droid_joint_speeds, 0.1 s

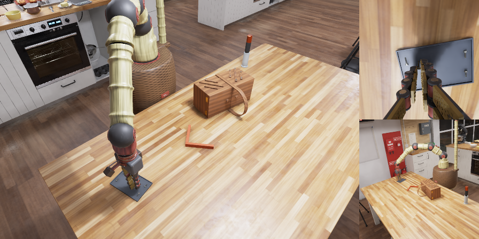R joints 41 50 22 59 0 47 -138, 591 -481 796, 0 0 -100, -99 -12 0, 6. Torso joints 225. Base. Camera 1090 -685 1587, -55 49 -67, 68 73 -2

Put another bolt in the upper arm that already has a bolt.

[-0.13, -0.34, 0.15, 0.35, -0.01, -0.18, 1.01, 1.00, 0.000, 0.000, 0.000, 0.00]
